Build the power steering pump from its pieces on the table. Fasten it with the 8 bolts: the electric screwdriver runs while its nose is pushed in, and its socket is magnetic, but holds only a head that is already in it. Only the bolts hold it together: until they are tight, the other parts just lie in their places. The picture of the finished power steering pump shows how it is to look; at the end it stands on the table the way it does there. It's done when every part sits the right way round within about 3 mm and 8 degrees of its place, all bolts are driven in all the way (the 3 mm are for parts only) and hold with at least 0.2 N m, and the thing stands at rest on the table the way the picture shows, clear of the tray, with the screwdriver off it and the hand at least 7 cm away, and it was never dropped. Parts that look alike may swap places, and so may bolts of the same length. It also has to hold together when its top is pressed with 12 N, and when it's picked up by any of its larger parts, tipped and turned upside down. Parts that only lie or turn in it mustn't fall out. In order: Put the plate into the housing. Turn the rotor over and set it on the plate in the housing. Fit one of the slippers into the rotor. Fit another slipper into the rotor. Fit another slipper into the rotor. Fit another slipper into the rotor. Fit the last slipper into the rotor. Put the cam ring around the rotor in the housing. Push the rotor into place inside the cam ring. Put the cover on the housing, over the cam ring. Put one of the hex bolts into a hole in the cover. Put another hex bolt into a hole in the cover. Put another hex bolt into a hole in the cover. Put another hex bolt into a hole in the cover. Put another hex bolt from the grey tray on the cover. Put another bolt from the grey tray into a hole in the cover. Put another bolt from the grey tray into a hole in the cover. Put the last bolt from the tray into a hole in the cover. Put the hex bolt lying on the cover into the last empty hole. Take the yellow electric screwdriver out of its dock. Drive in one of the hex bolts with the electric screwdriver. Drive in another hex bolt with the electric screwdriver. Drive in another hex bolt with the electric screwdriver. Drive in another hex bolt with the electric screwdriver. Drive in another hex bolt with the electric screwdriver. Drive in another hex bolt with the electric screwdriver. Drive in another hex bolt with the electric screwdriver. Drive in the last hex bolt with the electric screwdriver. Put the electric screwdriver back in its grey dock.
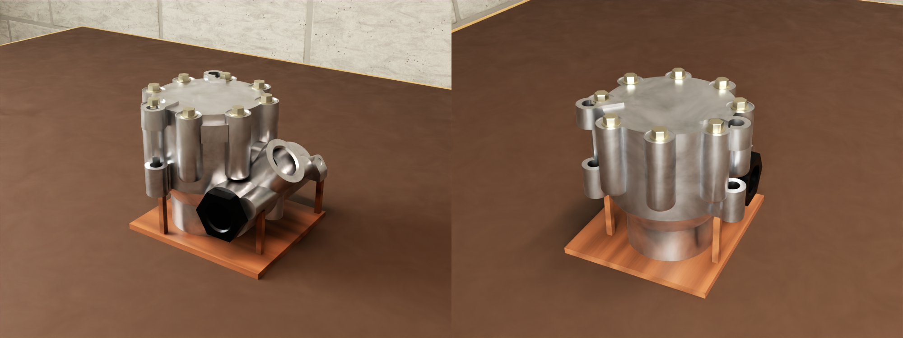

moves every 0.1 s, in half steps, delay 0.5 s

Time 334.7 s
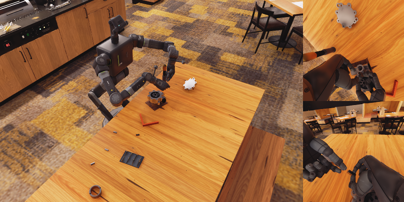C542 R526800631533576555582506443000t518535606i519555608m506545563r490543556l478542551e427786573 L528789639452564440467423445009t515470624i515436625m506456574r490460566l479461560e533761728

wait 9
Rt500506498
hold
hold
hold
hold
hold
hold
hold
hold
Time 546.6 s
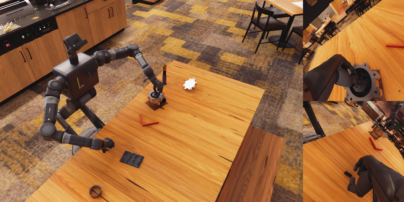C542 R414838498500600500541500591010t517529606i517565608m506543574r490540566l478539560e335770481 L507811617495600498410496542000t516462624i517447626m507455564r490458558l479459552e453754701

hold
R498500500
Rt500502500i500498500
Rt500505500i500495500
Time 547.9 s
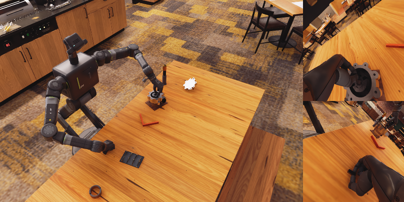C542 R414844498500600500541500591001t517534606i518557608m506543574r490540566l478539560e335772482 L507811617495600498410496542000t516462624i517447626m507455564r490458558l479459552e453754701

Rt501506498i501494498m500500497r500500497l500500497
Rm500500497r500500497
Rm500500497r500500497l500500498
Rm500500497r500500497l500501498
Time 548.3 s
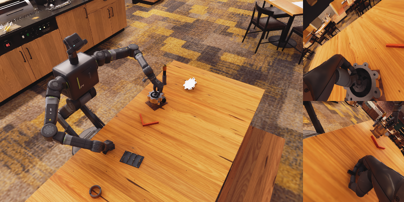C542 R414844498500600500541500591000t518535605i519556607m506543572r490540564l479540558e335772482 L507811617495600498410496542000t516462624i517447625m507455564r490458558l479459552e453754701

Rm500500497l500501498
Rm500500497r500501497l500501498
Rm500500497l500501498
Rm500501498l500501498
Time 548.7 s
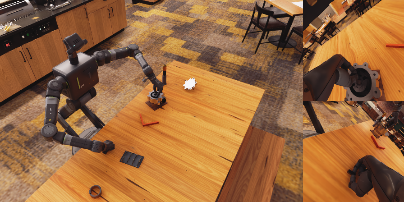C542 R414844498500600500541500591000t518535606i519556608m506543569r490540561l479540555e335772482 L507811617495600498410496542000t516462624i517447625m507455564r490458558l479459552e453754701

Rm500501498r499501499
Rm500501499
Rr499502499
hold
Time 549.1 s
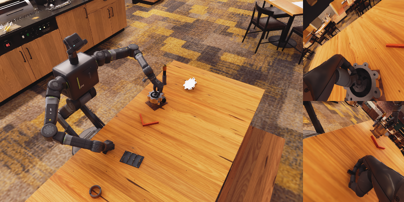C542 R414844498500600500541500591000t518535606i519556608m506543565r490541557l479541552e335772482 L507811617495600498410496542000t516462624i517447625m507455564r490458558l479459552e453754701

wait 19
Ri501494497
hold
hold
hold
hold
hold
hold
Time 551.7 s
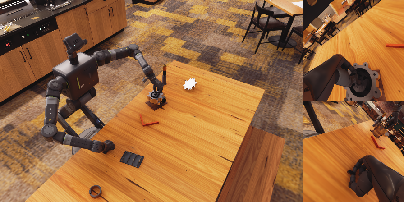C542 R414844498500600500541500591000t518535606i519556608m506545563r490543556l478542551e335772482 L507811617495600498410496542000t516462624i517447625m507455564r490458558l479459552e453754701

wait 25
Lt500494498
Rt501505498
hold
R498496500 Lt500497499i500503499
R498494500 Lt500501500i500499500
R500488500i500494496 L498496502
R500480500 L498490502t500502500i500498500
R500472500 L498484502t500502500i500498500
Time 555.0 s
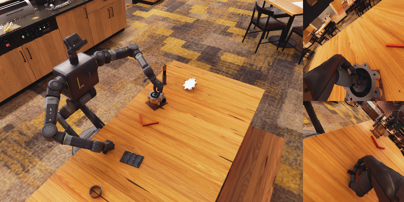C542 R414844498500600500541500591000t518535606i520556608m506545563r490543556l478542551e335772482 L507811617495600498410496542000t516462624i517447625m507455564r490458558l479459552e453754701

R498466500 L498476500t500503500i499497500
R498456502 L498470500t500507500i499491500m500502503r500501503l500501503
R498448502 L498464500i499492500m500500504r500501505l500501504
R502452504504504502500 L490466494500506498500t500503500i499494500m500500505r500501506l500501505
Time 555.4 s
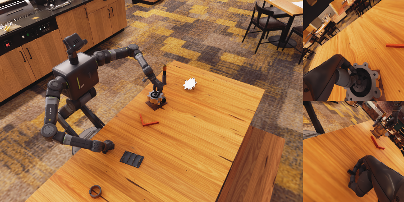C542 R414842498500600500541500591001t518535606i519556608m506545563r490543556l478542551e335771482 L507811617495600498410496542000t516464624i517445626m507455564r490458558l479459552e453754701

R504470510508510506500 L481468483498514496500m500500503r500501505l500501504e500486504
R505482516512518511500e508492498 L471470473494524494500l500501503
R507486518513522515500 L464466466492530492500m500500502r500500502
R509482520515526517500 L460462464492534490500
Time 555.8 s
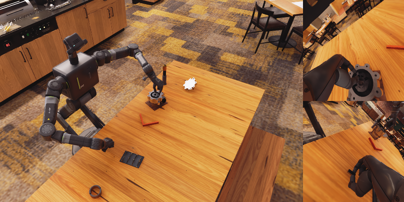C542 R414834498500600500541500591001t518535606i519556608m506545563r490543556l478542551e334768481 L507805618495600498410496542008t516470624i516438626m507456567r490459560l479460555e453753701

R507486524517528519500 L456462462493536488500m499500502
R507484524517530519500 L456462460491538488500m499500502
R507484524517528519500t500506498 L454464460491538488500m500500502
R507482524517528519500 L454470460491538488500m500500502
